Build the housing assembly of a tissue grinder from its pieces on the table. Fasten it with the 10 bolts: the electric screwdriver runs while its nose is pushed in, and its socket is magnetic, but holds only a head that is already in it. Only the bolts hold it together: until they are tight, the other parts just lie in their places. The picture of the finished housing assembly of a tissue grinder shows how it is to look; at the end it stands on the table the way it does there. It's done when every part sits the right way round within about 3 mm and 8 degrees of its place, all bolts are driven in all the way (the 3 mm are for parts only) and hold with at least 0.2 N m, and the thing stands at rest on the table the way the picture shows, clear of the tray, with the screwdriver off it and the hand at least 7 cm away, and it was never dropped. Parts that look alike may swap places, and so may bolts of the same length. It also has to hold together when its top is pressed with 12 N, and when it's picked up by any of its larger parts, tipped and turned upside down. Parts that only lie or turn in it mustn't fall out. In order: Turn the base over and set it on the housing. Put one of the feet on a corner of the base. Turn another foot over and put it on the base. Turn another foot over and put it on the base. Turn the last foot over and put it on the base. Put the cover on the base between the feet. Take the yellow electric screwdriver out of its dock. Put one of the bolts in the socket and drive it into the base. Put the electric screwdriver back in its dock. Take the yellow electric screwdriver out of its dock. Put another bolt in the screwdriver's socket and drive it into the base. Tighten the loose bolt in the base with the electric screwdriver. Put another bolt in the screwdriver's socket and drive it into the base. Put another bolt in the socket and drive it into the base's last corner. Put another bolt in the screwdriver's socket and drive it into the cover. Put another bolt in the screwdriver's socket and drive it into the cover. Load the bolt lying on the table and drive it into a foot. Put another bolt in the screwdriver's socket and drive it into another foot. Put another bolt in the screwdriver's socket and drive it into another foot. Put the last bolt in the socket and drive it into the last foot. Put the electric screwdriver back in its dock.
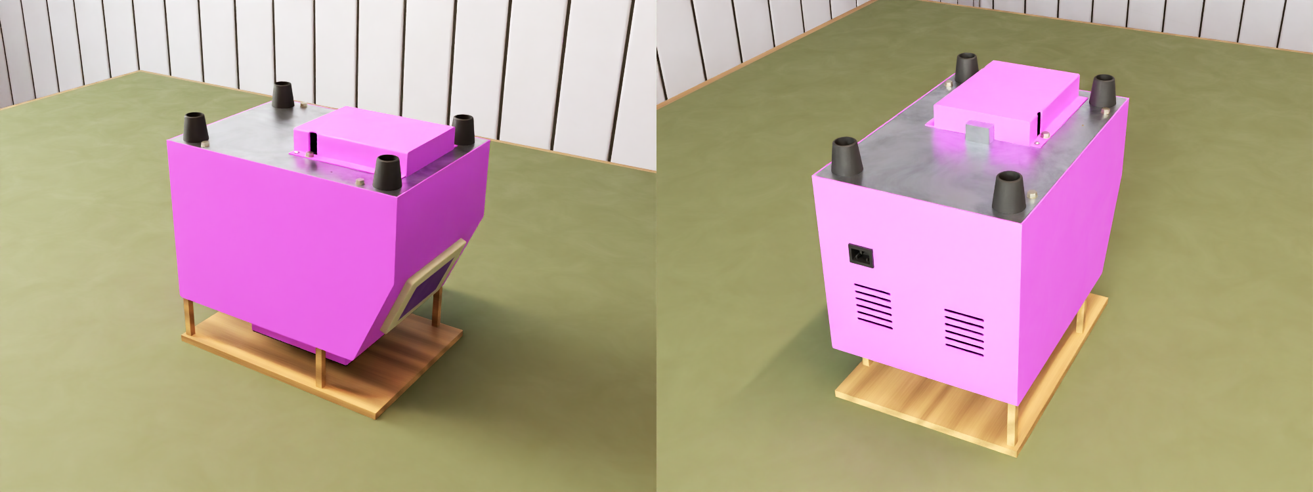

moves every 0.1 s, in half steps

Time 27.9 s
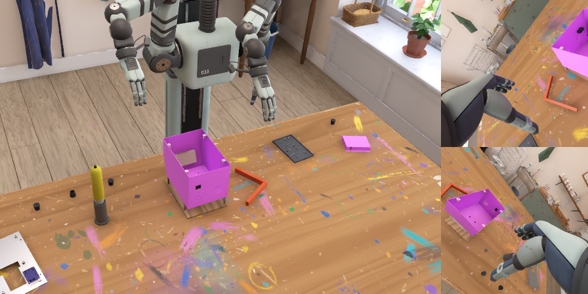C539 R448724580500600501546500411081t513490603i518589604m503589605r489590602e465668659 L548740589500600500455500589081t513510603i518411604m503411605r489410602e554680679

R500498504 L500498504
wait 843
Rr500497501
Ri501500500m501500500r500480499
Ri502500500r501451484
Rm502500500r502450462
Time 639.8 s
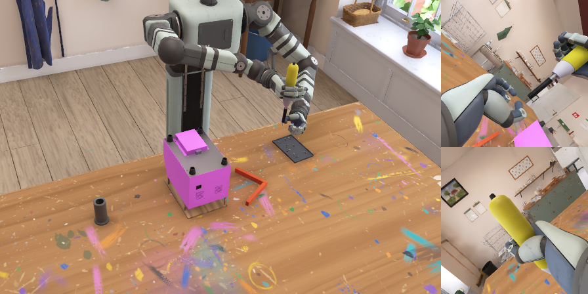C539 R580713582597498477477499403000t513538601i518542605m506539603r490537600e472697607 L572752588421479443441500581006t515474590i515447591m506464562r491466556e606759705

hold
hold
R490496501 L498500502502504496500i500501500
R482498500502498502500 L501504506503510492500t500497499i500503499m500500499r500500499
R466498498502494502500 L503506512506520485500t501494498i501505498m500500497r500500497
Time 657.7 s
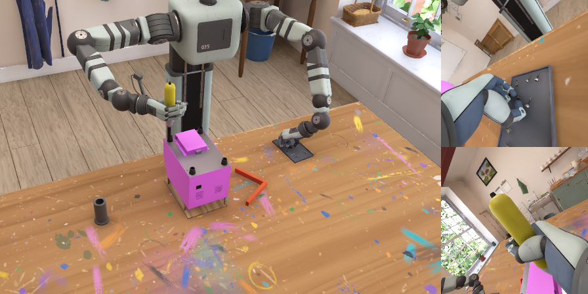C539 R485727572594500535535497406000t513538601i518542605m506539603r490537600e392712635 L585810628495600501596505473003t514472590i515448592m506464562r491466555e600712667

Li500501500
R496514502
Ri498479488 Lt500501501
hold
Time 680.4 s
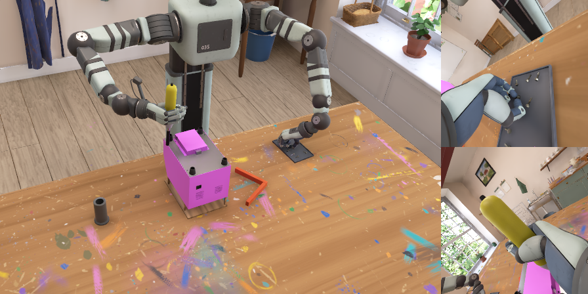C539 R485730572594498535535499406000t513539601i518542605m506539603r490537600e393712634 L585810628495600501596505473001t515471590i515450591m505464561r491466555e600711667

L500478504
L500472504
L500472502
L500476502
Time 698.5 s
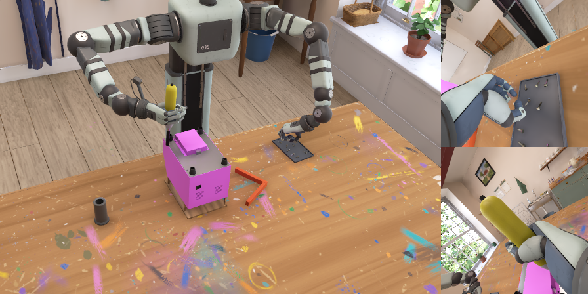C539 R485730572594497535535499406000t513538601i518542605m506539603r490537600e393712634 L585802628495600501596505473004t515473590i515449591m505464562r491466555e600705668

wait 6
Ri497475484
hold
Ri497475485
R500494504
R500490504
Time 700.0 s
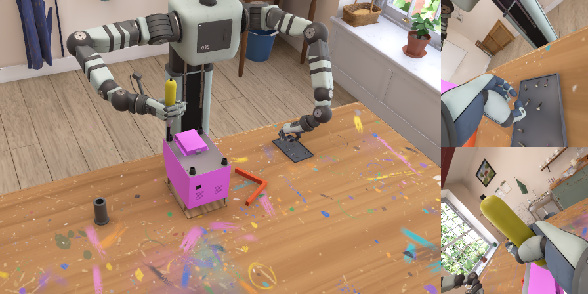C539 R485725571594497535535499406000t513538601i518542605m506539603r490537600e392713636 L585802628495600501596505473004t515473590i515449591m505464562r491466555e600705668

R502456504
R501466506
R500478504
hold
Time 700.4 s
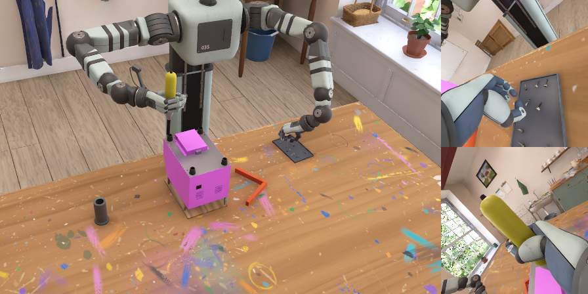C539 R485719571594497535535499406000t513538601i518542605m506539603r490537600e391714638 L585802628495600501596505473004t515473590i515449591m505464562r491466555e600705668

R500494504
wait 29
Ri497474484
hold
hold
hold
hold
hold
hold
hold
hold
hold
hold
hold
hold
hold
hold
Rr501500501
Rt504524486
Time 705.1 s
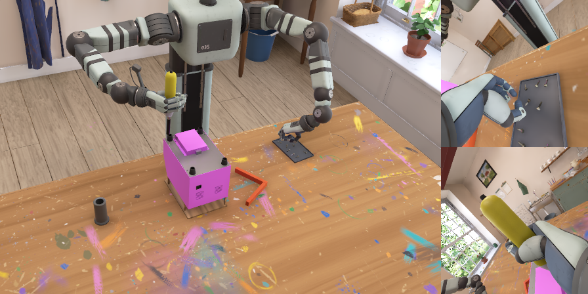C539 R485719572594497535535499406000t513538601i518541605m506539603r490537600e390714638 L585802628495600501596505473004t515473590i515449591m505464562r491466555e600705668

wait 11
Rr500499499
Ri497475485
hold
Rr499500500
Rr499501500
hold
Rr500499500
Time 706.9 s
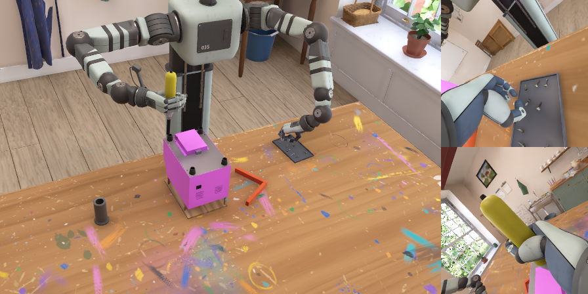C539 R485719572594497535535499406000t513538601i518542605m506539603r490537600e390714638 L585802628495600501596505473004t515473590i515449591m505464562r491466555e600705668

Rt504524487
hold
Rr501498499
hold
Rr500499500
Ri497474484r500501501
Rt504524486
Rr500499500
hold
Rr500498499
hold
Rr501498499
hold
Rr500499500
Rr500501500
hold
Rr500499500
Rr499500500
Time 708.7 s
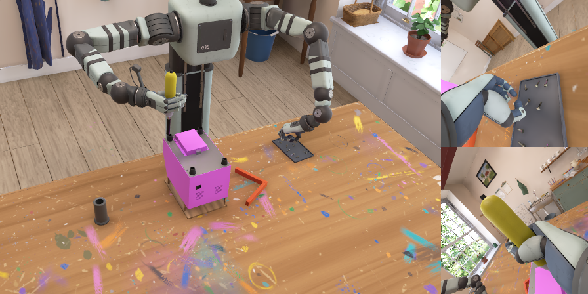C539 R485719572594497535535499406000t513538601i518542605m506539603r491536600e390714638 L585802628495600501596505473004t515473590i515449591m505464562r491466555e600705668

hold
Rr500498499
hold
Rr501497499
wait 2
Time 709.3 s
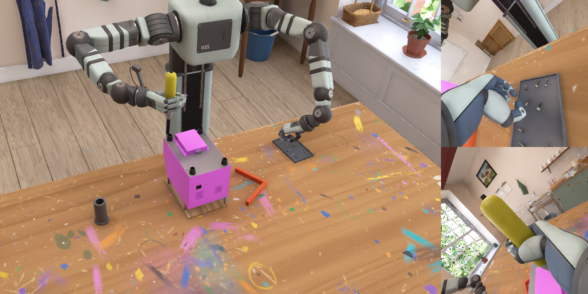C539 R485719572594497535535499406000t513538601i518542605m506539603r490534600e390714638 L585802628495600501596505473004t515473590i515449591m505464562r491466555e600705668

Rr500499500
hold
hold
Rr501499499
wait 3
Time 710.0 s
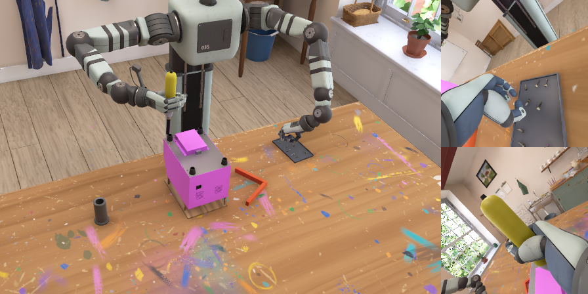C539 R485719572594497535535499406000t513538601i518541605m506539603r490535601e390714638 L585802628495600501596505473004t515473590i515449591m505464562r491466555e600705668

Rr500500501
hold
Rr500499500
Rt505524487
Rr501498498
hold
Rr500499499
Rr499501501
hold
Rr500499500
Rr501498499
Ri497475485
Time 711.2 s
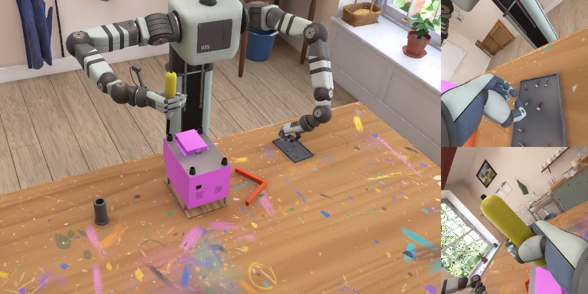C539 R485719572594497535535499406000t513538601i518542605m506539603r491534600e390714638 L585802628495600501596505473004t515473590i515449591m505464562r491466555e600705668

hold
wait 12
R500494504 L502494504
R500490504 L502484504500498500500
R498484500500502500500 L508470503504492500500
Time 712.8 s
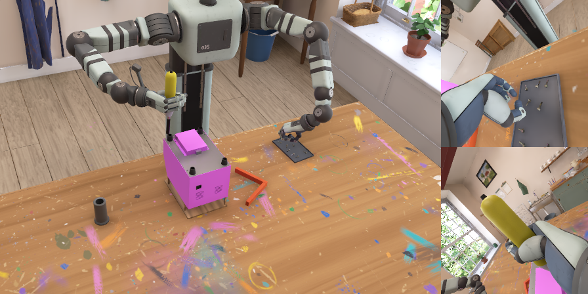C539 R485718571594497535535499406000t513538601i518542605m506539603r491534600e390714638 L585801628495600501596506473004t515473590i515449591m505464562r491466555e601704668

R493484493500506500500 L516456502508482497500
R486492483500510502500 L526448503512470497500
R477502474500516502500 L538442502518456498500
R472512469500520500500 L546440501522448500500
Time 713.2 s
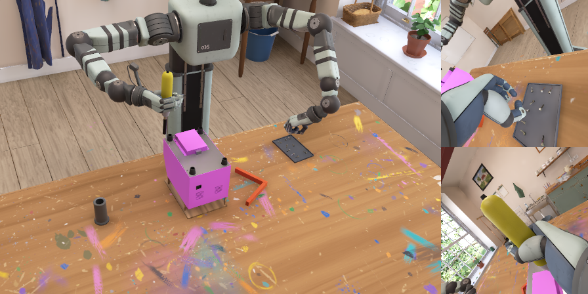C539 R482717567596497528528499404000t513538601i518542605m506539603r491534600e390715639 L591790628495599509600505495004t515473590i515449591m505464562r491466555e605698674

R472520467502522500500 L550440501524446501500
R470524465502522500500 L551444503526444503500
R468524461500522500500 L553444502525442507500
R470524463500522500500 L553444502523444510500
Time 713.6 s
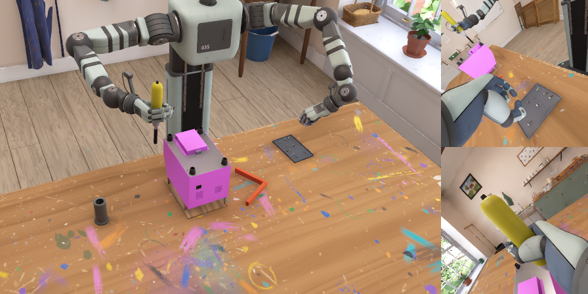C539 R475722558599496512512500401000t513538601i518542605m506539603r491534600e390716639 L601778628485596524592505538004t515473590i515449591m505464562r491466555e611696683

R470526463502524500500 L555444504523444512500
R472524463502524498500 L555444504522444514500
R472524465500522498500 L555444506520444516500
R472526465500522500500 L555444506518444518500
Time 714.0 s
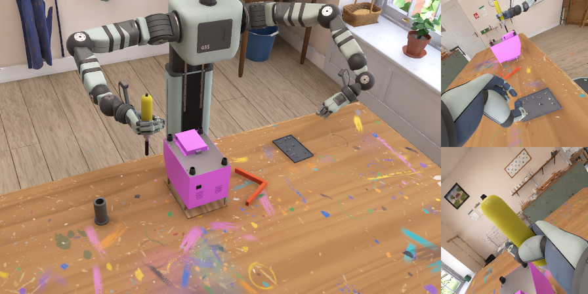C539 R469729548600494495495501400000t513538601i518542605m506539603r491534600e391714636 L613765629464589529568504573004t515473590i515449591m505464562r491466555e616696692

R472526465500522500500 L555446506516444518500
R472526463502522500500 L555446506514442521500
R470524463502524498500 L555444508511442523500
R470522463500524498500 L553444510509444523500e517514542
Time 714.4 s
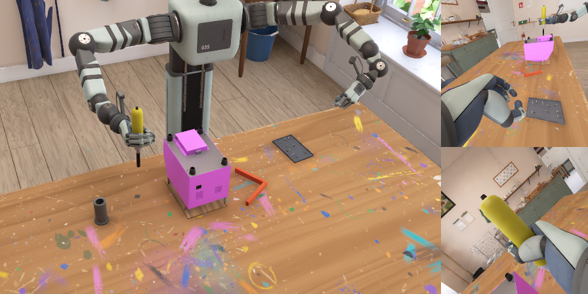C539 R462735539597493478478502402000t513538601i518542605m506539603r491534600e395711631 L624753629441579517530502595004t515473590i515449591m505464562r491466555e620698702

R472524461500522500500t506524487 L553444510505444524500
R474524463500522500500 L549448511503446524500
R476522468500520498500 L543452509502452522500
R481516476500516498500 L533462509500462518500
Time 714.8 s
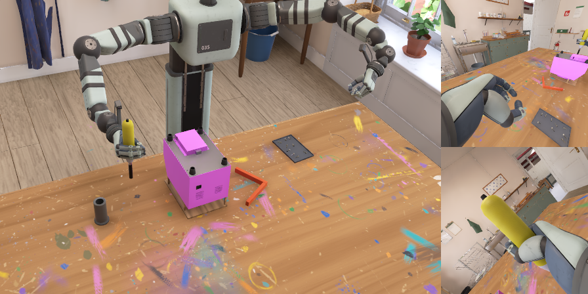C539 R456741530593491463463503407000t514538601i518542605m506539603r491534600e400712625 L634742630426566492491501600004t515473590i515449591m505464562r491466555e622701713

R486510483500510500500 L523474506499474512500
R491504493502506502500 L513486505499486506500
R496500498
L500498504500498500500
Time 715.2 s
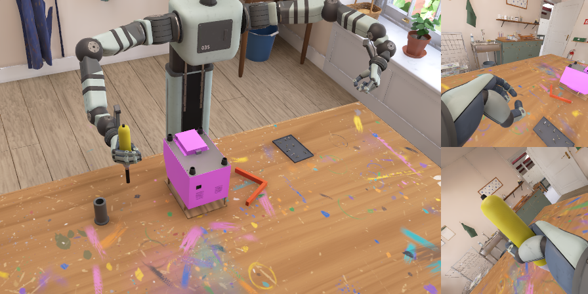C539 R454743527591491459459503409000t514538601i518542605m506539603r491534600e402712623 L638738630424562482478501597004t515473590i515449591m505464562r491466555e623702718

R500496502
hold
hold
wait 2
B500497499
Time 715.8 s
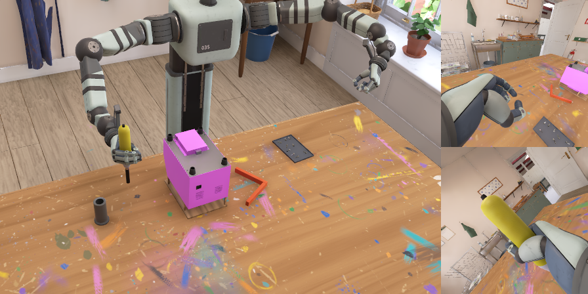C539 R454743527591491459459503409000t514538601i518542605m506539603r491534600e402712623 L638738630424562482477500597004t515473590i515449591m505464562r491466555e623702718

B498487495
B494472489
B492459484
B491455482
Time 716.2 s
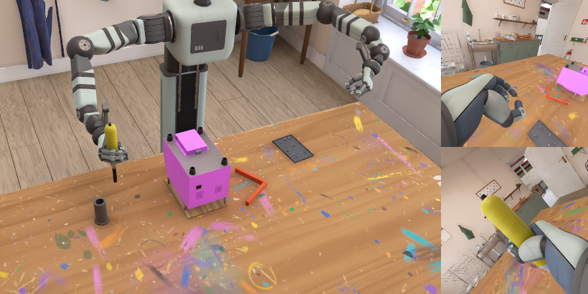C539 R444742527590492457457503410000t514538601i518542605m506539603r491534600e389712623 L630739626423561483479500598004t515473590i515449591m505464562r491466555e613702712

B493460485
B495473490
L517508506
hold
